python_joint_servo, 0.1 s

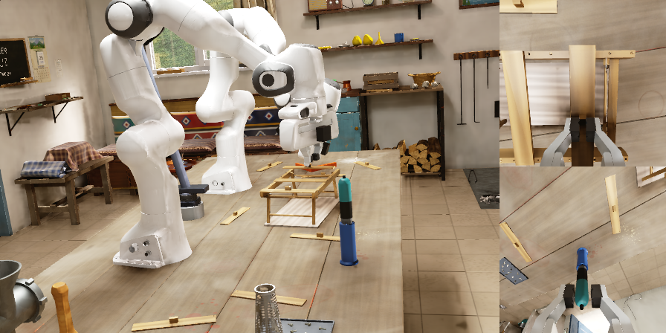R joints -6 -15 7 145 2 50 -151, 496 -350 270, -1 0 -100, 49 87 0, 19. L joints 39 7 -6 137 11 56 16, 409 109 154, -34 6 -94, 16 99 0, 7. Camera 720 -1784 579, -26 94 -22, 97 24 -9
right.servo_j([-0.100, -0.255, 0.120, 2.523, 0.040, 0.875, -2.632])
right.gripper.move(0.019)
left.servo_j([0.672, 0.118, -0.097, 2.390, 0.184, 0.970, 0.287])
left.gripper.move(0.007)

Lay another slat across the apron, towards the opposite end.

right.servo_j([-0.099, -0.256, 0.121, 2.524, 0.039, 0.874, -2.631])
left.servo_j([0.671, 0.134, -0.095, 2.394, 0.193, 0.950, 0.279])
left.gripper.move(0.000)
